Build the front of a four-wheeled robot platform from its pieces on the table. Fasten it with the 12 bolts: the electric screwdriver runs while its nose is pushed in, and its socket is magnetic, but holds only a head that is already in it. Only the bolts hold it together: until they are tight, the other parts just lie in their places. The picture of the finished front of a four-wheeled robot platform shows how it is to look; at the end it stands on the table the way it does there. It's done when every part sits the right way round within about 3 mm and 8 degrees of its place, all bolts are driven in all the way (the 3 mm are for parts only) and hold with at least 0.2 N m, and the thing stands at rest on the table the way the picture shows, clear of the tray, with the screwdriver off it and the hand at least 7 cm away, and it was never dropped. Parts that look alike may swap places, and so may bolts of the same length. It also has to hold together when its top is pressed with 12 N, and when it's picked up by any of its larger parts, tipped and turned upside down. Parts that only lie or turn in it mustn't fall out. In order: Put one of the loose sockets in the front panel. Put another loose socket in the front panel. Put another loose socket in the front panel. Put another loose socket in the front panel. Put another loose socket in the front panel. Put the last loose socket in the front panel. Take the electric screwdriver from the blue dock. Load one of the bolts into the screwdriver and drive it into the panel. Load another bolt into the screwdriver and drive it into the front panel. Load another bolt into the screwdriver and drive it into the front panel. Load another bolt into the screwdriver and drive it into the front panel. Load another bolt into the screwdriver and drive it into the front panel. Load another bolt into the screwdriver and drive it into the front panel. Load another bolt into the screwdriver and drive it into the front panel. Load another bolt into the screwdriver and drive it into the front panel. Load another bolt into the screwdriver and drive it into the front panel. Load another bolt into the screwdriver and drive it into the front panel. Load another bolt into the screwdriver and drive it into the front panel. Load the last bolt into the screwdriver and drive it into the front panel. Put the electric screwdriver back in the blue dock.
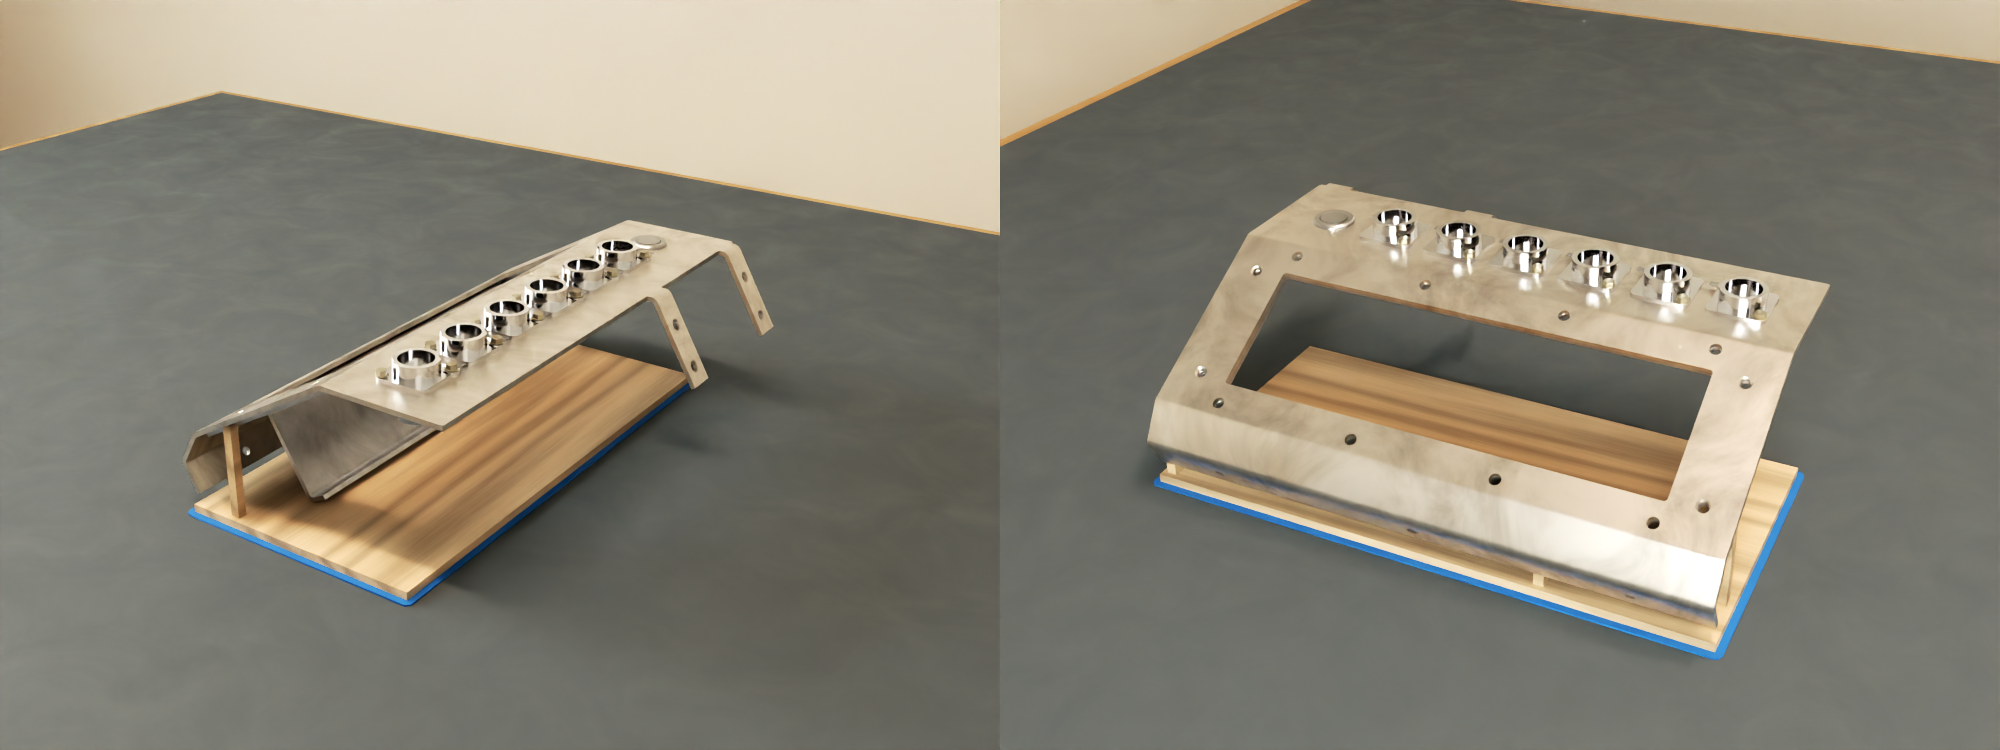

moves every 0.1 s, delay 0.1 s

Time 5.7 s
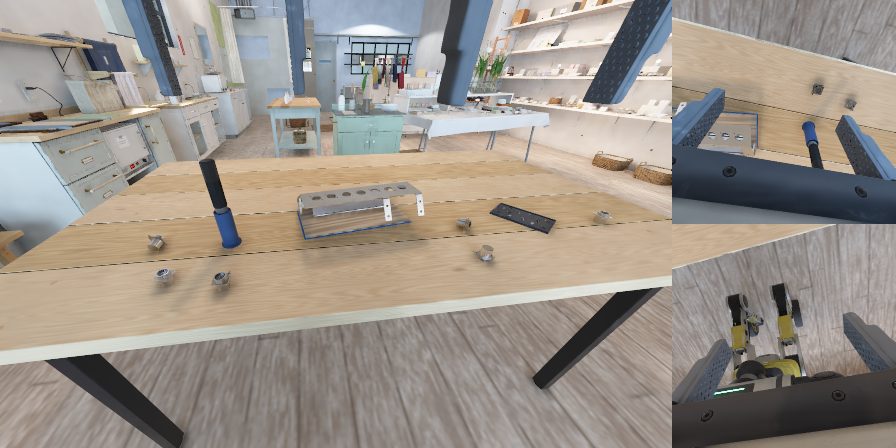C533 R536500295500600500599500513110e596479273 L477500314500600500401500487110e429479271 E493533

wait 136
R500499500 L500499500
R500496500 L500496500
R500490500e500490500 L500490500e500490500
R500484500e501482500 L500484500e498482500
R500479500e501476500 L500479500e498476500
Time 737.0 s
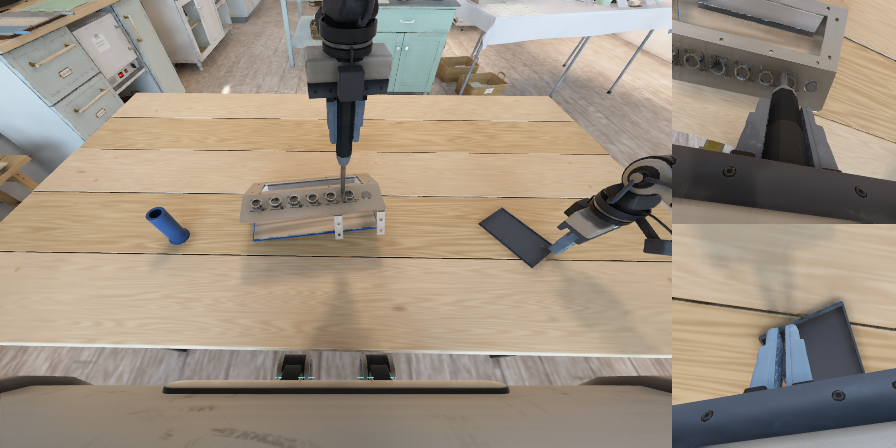C555 R628612314502600495406500465005e630537247 L505557339500600500599500513028e443494303 E500555

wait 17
R500500500500500500504 L500501500
L500502500
L500504500
L500505500
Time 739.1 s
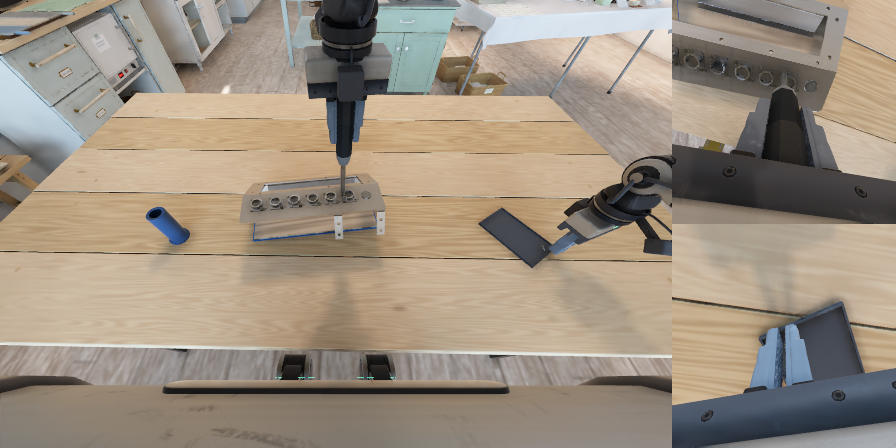C555 R628612314502600495406500465005e630537247 L505557339500600500599500513028e443494303 E500555

L500505499
L500505500
R500501500499500500500
R500502501497500499500
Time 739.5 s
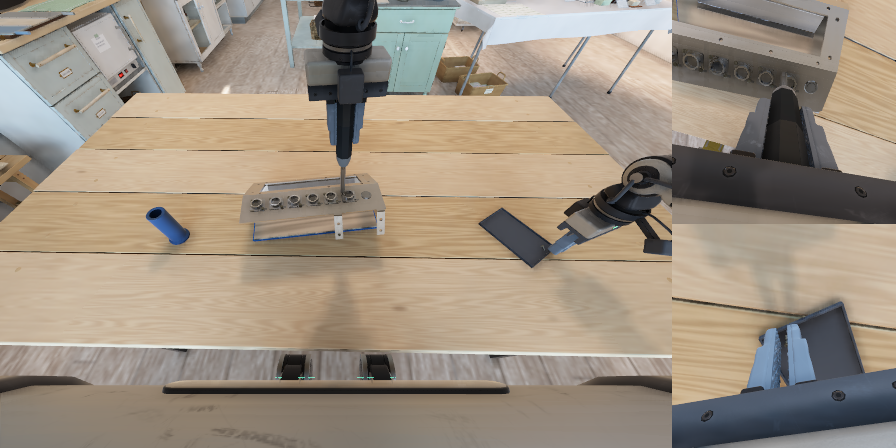C555 R628612314502600495406500465009e630537248 L505558339500600500599500513028e443495303 E500555

R500503503494499497500
R500503503491497496500
R500503502489497495500 L500504500
R500503501487497494500
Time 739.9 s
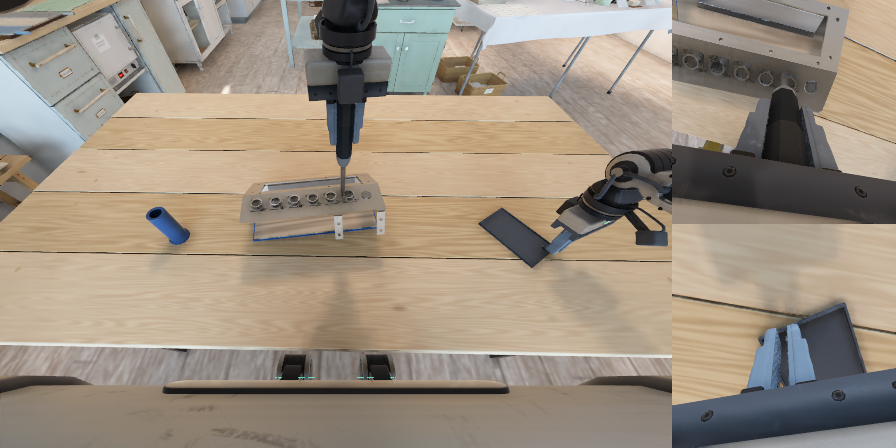C555 R628613315506599485407500462009e628541252 L505558339500600500599500513028e443495303 E500555

R500503501486496494500 L500504499
R499502502487497495500
R499502501490498495500
R500502501493498496500 L499504500
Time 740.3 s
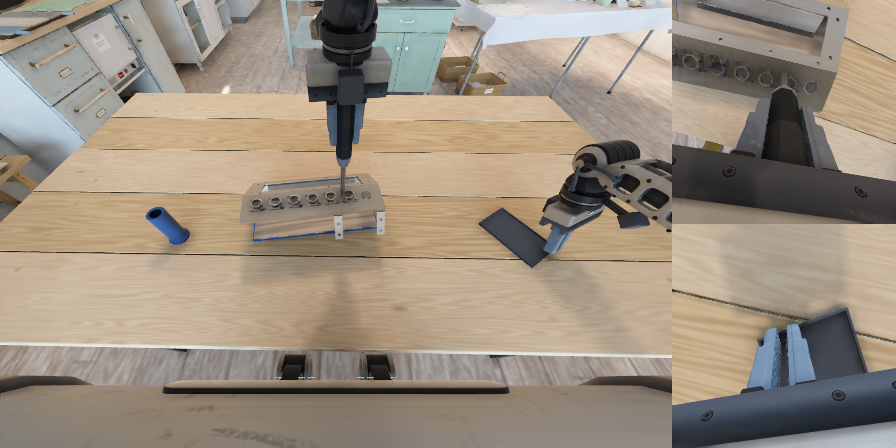C555 R628614315516593466409500458009e622549263 L505558338500600500599500513028e443494303 E500555

R500502501495498498500
R500503501
R500504500 L500504500
R500504500
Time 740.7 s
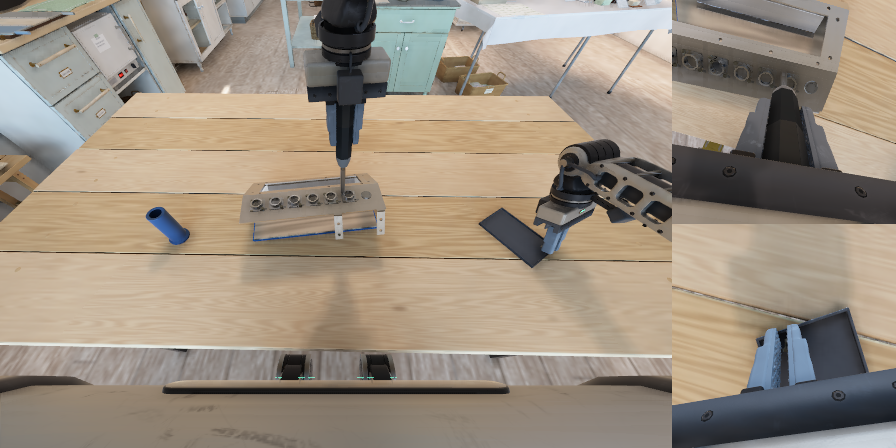C555 R628615315518591462410500457009e620550266 L505558339500600500599500513028e442495303 E500555

R500504500
R500504501
R500503500
hold
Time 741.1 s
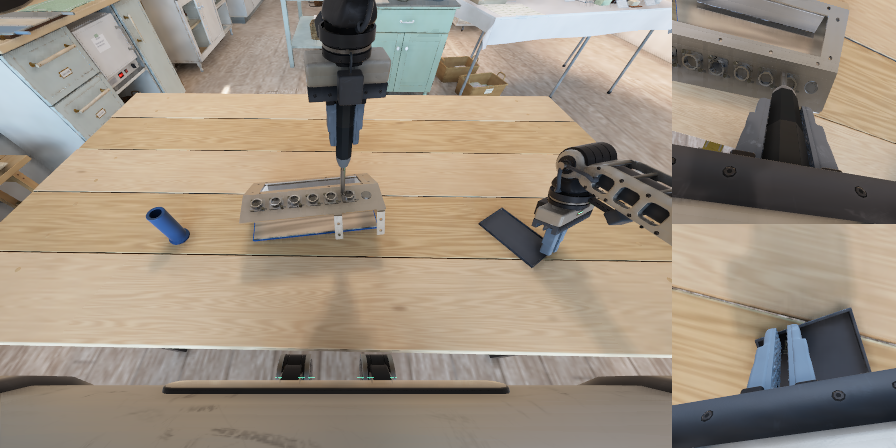C555 R628616315518591462410500457009e620551266 L505558339500600500599500513028e443495303 E500555

hold
R500502500500500500491
L500504500
hold
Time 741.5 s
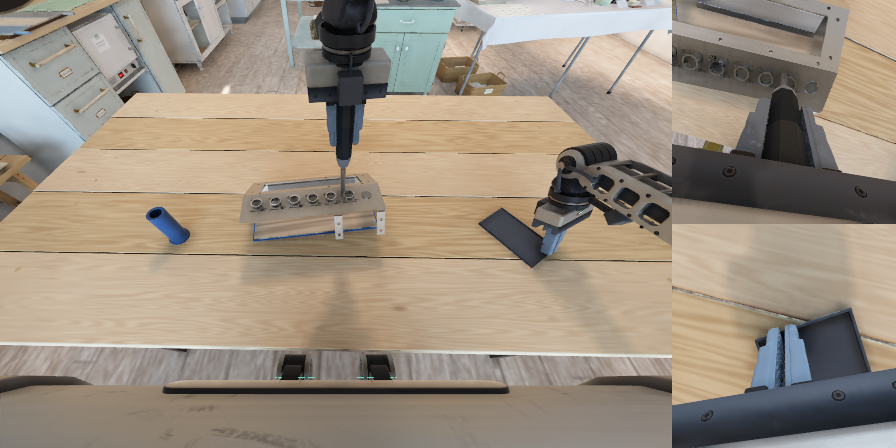C555 R628616315518591462410500457002e620550266 L505558339500600500599500513028e443495303 E500555

hold
hold
hold
hold
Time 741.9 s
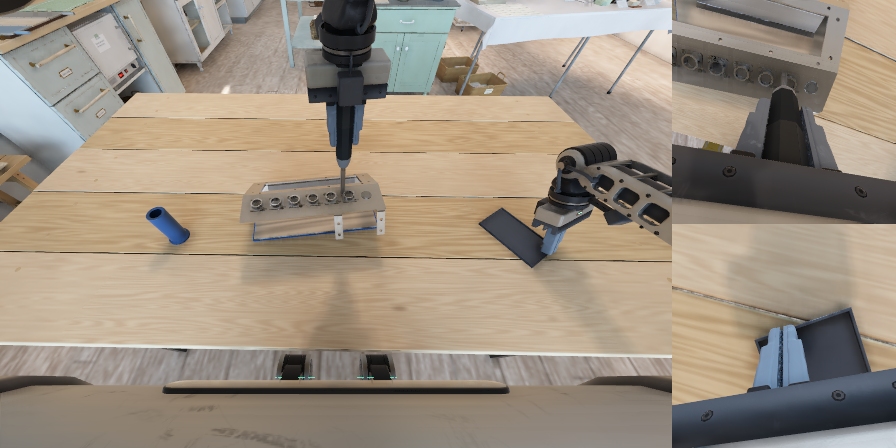C555 R628616315518591462410500457002e620550266 L505559339500600500599500513028e443495303 E500555

L500504500
R500501500
R500496500 L500504501
R500490500
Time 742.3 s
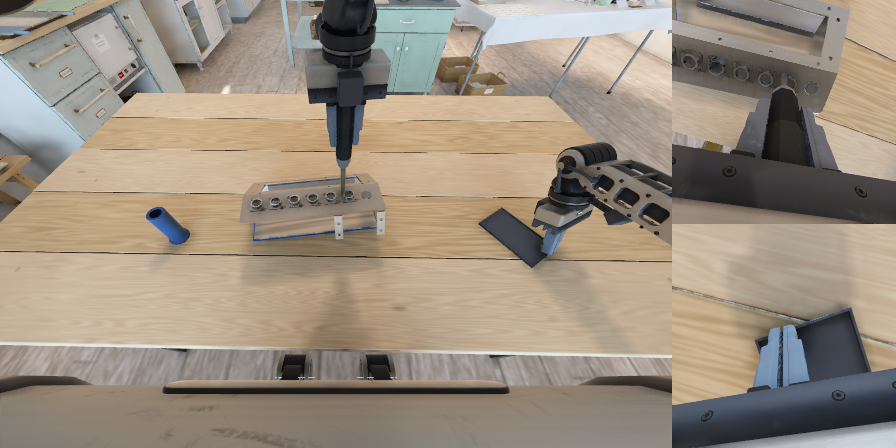C555 R628616315518591462410500457002e620550266 L505559339500600500599500514028e443495303 E500555

R500486501 L500504500
R500488501
L500504500
R500499500499500500500
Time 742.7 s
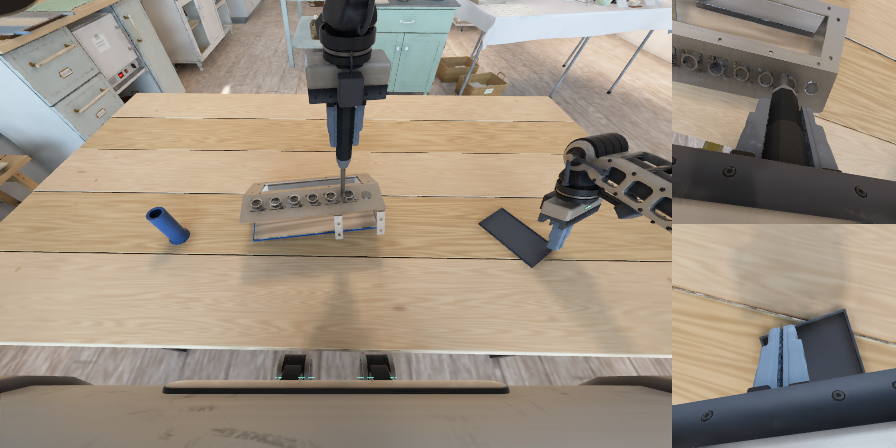C555 R628611316518591463410500457002e621549265 L505559339500600500599500513028e443495304 E500555

L500502500
L500500500
L500499500
L500499500
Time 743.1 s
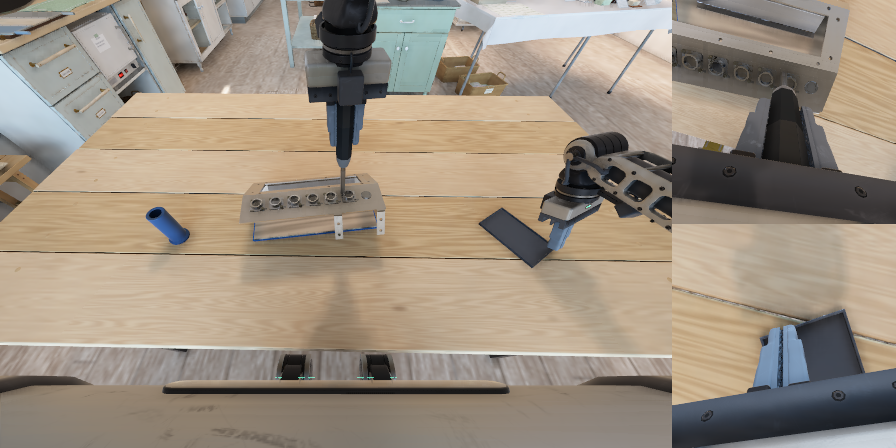C555 R628611315518591462410500457002e621549265 L505558339500600500599500513028e443495303 E500555

hold
hold
hold
hold
hold
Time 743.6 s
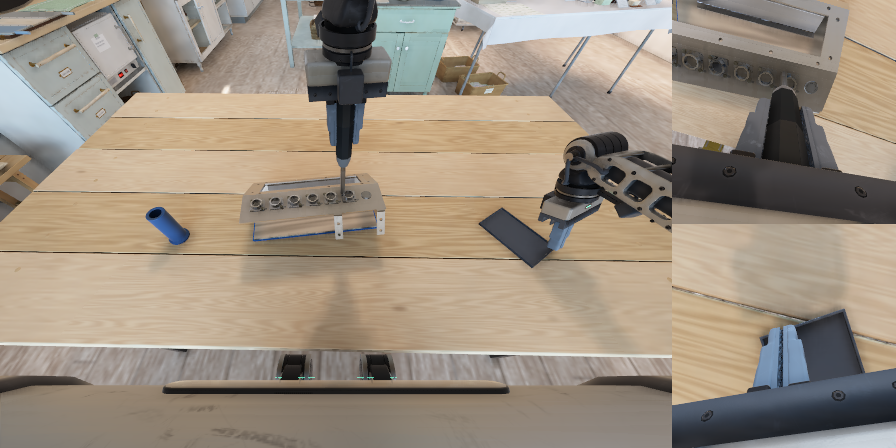C555 R628611315518591462410500457002e621549265 L505558339500600500599500513028e443495303 E500555

hold
hold
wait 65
R499498500
R497491499
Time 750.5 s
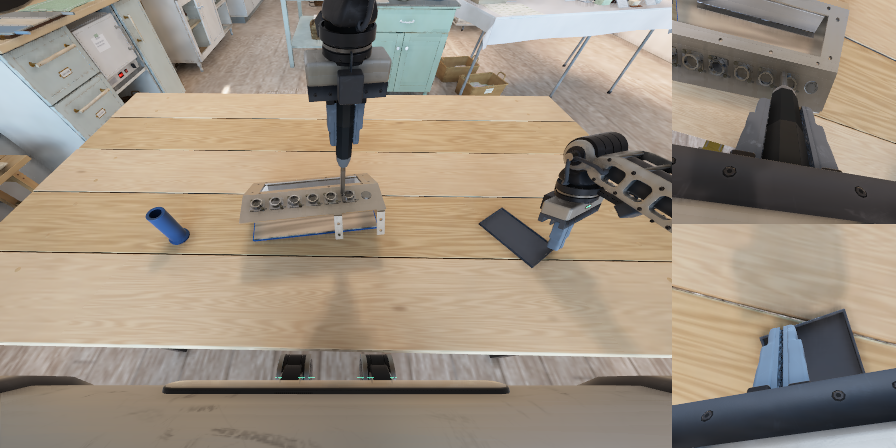C555 R628611315518591462410500457002e621549265 L505558339500600500599500513028e443495303 E500555

R493485498500499502500 L500498500
R481490495500495508500 L500492500
R469498492500492515500 L500486499500498500500
R459502491501489520500 L503483495500497500500
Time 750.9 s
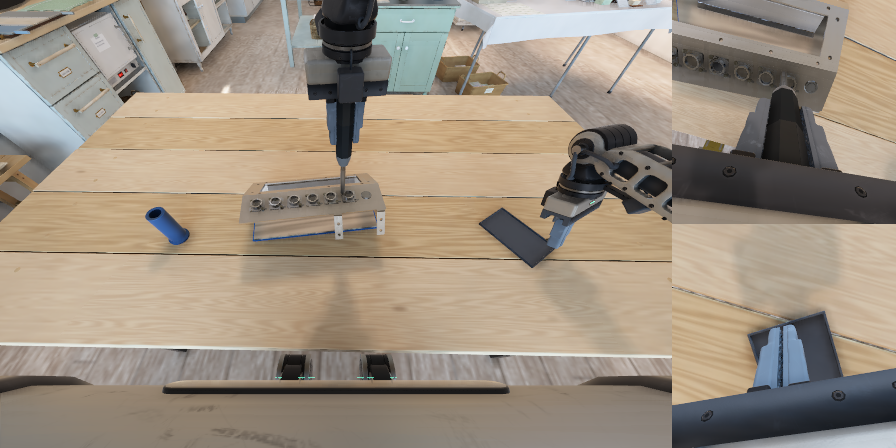C555 R620608313511592463414490451002e623547263 L505556338500600500599500514028e443494303 E500555

R454503491503486523500 L506487490500496500500
R453504491505485525500 L512493481500495500500
R454504490506484526500 L518497472500493500500
R455504490507484526500 L524500464500490500500
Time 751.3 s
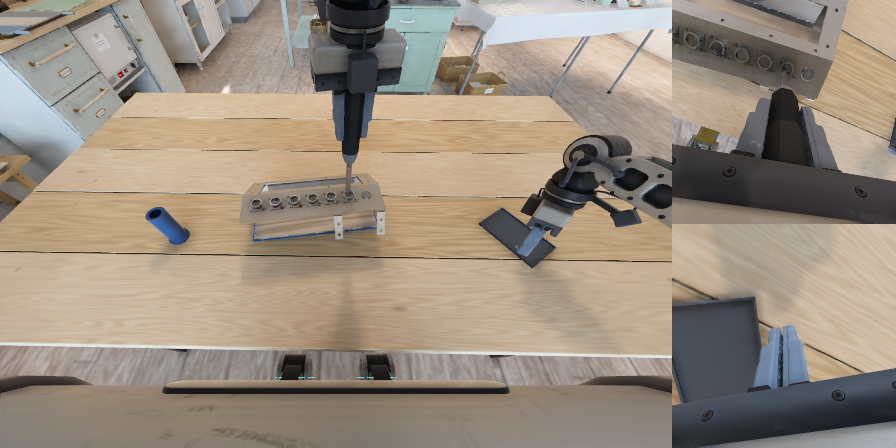C555 R603609310489594467431469435002e624547259 L509553333500600500598500521028e444491302 E500555

R456503491509484525500 L528501459500488500500
R456502492511485525500 L529501456500487500500
R456502492512485525500 L528501455500487500500
R457502492514486524500e503497489 L527500457500487500500
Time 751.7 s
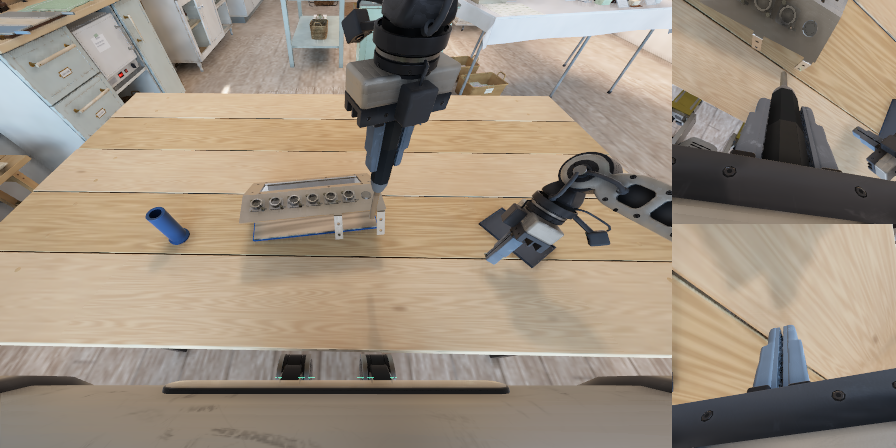C555 R584610306462589474462460417002e626547253 L521553315500600500593500538028e450486299 E500555

R457502492516487523500 L526500461499487500500
R455502492517487522500 L521503468499489500500
R453502492518488521500 L515508476500491500500
R452502491518490520500 L510512486500493499500
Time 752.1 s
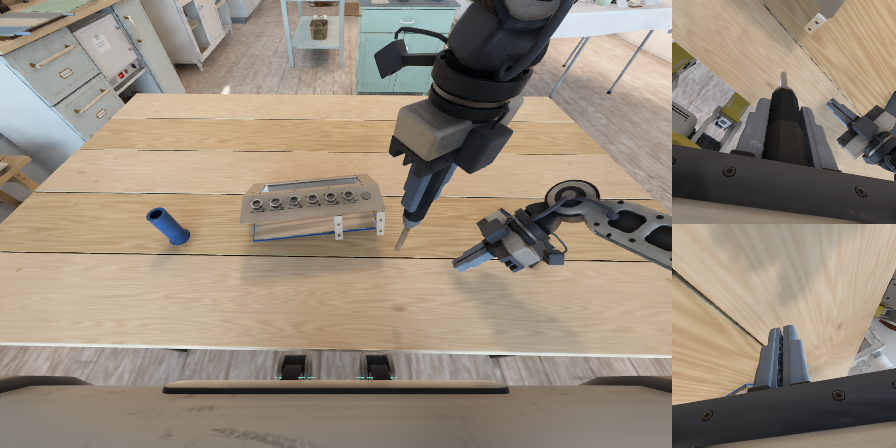C555 R565611302438577483493473404002e627548249 L530555300499600500585501553028e460483296 E500555

R454502490517491517500 L506516493500494500500
R459501491514493514500 L503518498500495500500
R465500493511496510500 L501519500500496500500
R470500495506498505500 L500519501500497500500
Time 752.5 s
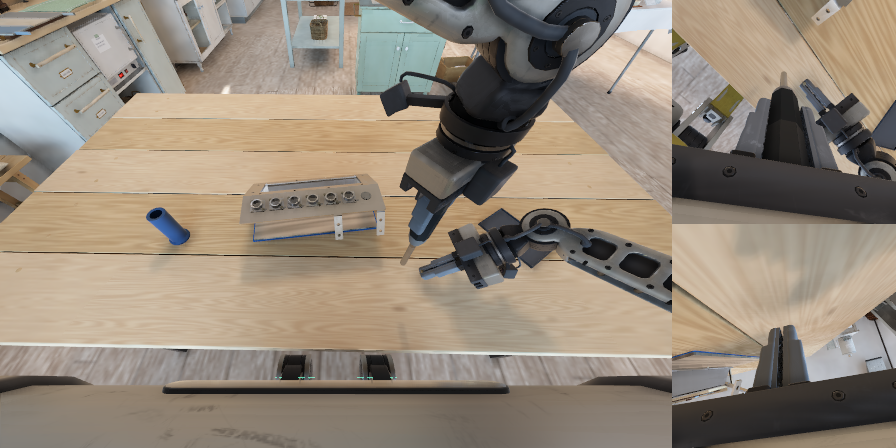C555 R544612298422562492509498400002e624555245 L533563297500600500579500561028e465485295 E500555

R474500496 L500518501500497500500
R478499497 L500516500
R483500497 L500513500500498500500
R491500499 L500510500
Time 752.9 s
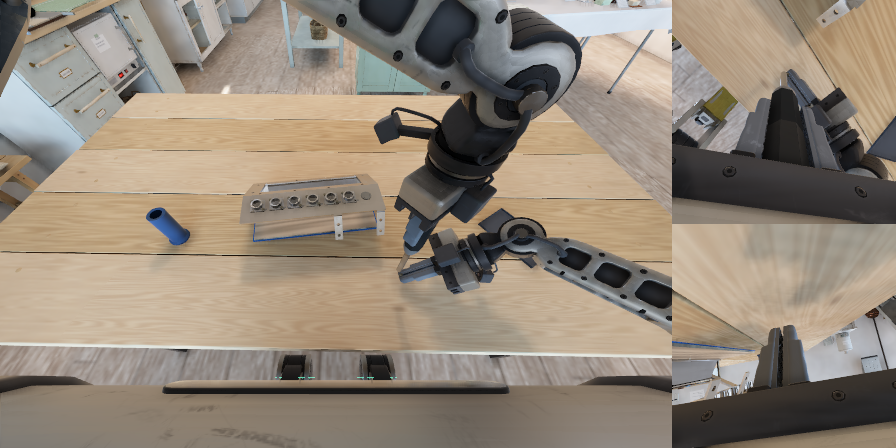C555 R535612297422562493509500400002e622558246 L533570297500600500577500563028e466487296 E500555

R497500500 L499508500
L499505500
hold
hold
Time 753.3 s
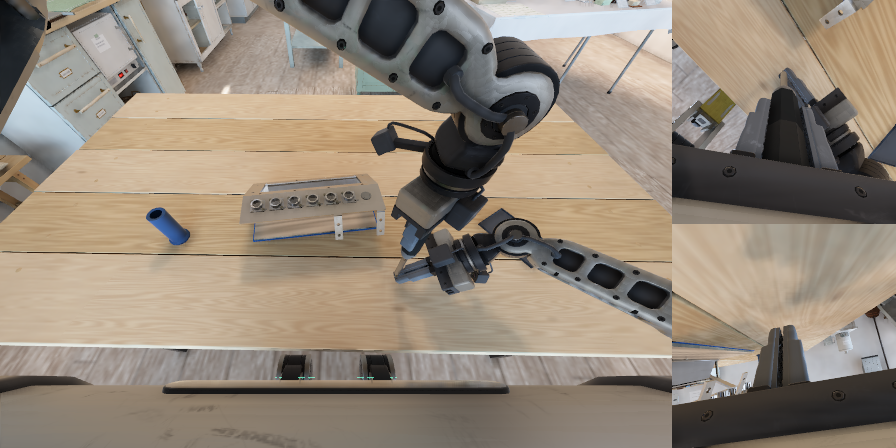C555 R534612296422562492509500400002e622560247 L533573297500600500577500564028e467488297 E500555

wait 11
L500501499
L500503498
L500503498
L499502500
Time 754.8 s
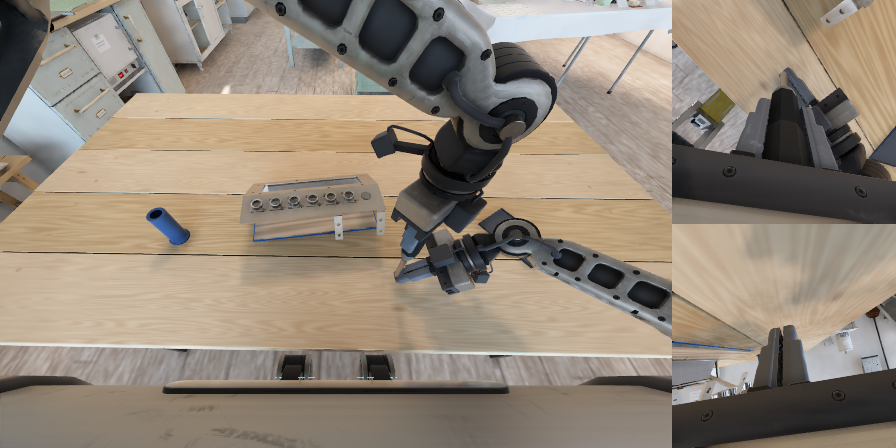C555 R534612296422562492509500400002e622560247 L533574297500600500577500564028e468489297 E500555

L499502501
hold
L500500499
R500499500
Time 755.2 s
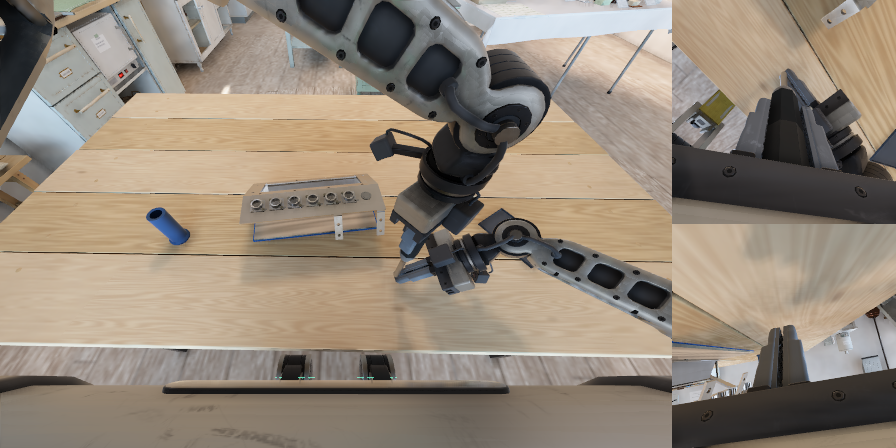C555 R534612296422562492509500400002e622560247 L533575297500600500577500564028e468489297 E500555

L501500499
hold
hold
L499500500
